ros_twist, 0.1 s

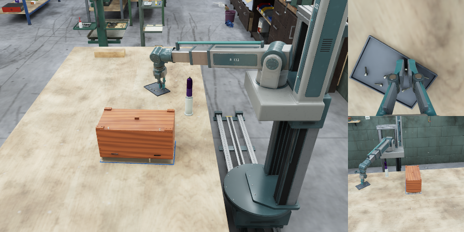R 597 -310 20, -9 -24 -97, -94 33 0, 7. Base. Camera 527 1374 899, 0 -84 -55, -100 0 0

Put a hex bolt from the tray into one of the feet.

twist: {linear: {x: -0.001, y: -0.010, z: 0.020}, angular: {x: 0.00, y: 0.00, z: 0.00}}
gripper: {position: 0.006}
cmd_vel: {linear: {x: 0.000, y: 0.000}, angular: {z: 0.00}}
